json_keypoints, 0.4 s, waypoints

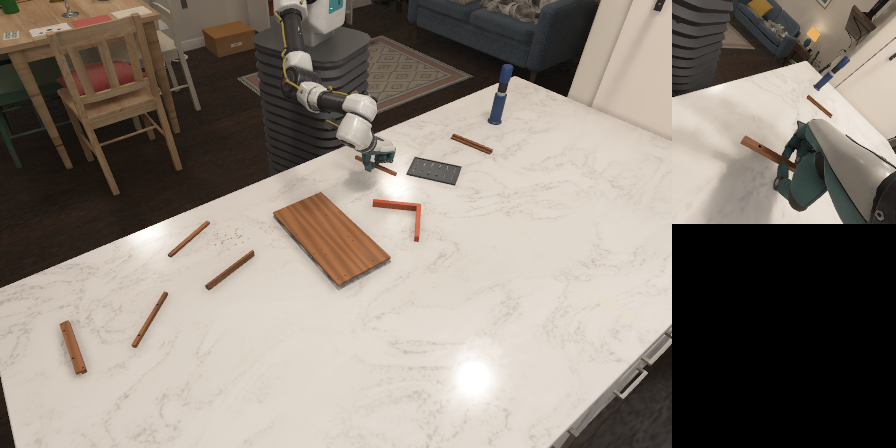R 499 -406 36, 1 11 -99, 15 98 11, 0, tips 18 36 106, 19 55 108, 6 44 64, -10 42 57, -22 41 52. Base. Camera 1042 -1404 832, -42 61 -67, 83 56 -1
{"arm": {"points": [497.8, -419.1, 154.9, 497.0, -416.2, 34.5, 500.0, -396.5, 36.7], "thumb": [17.6, 35.7, 106.1], "index": [18.7, 54.7, 108.1], "middle": [6.5, 44.4, 64.4], "ring": [-10.1, 42.4, 57.3], "little": [-21.8, 41.3, 52.3]}, "base": [0.0, 0.0, 0.000]}

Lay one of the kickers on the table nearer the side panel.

{"arm": {"points": [500.2, -421.5, 152.7, 499.3, -418.6, 32.3, 502.3, -398.5, 34.5], "thumb": [17.8, 38.6, 104.6], "index": [19.7, 51.5, 106.6], "middle": [6.5, 43.9, 64.8], "ring": [-10.6, 41.8, 57.8], "little": [-21.5, 41.3, 52.3]}, "base": [0.2, -0.3, 0.000]}
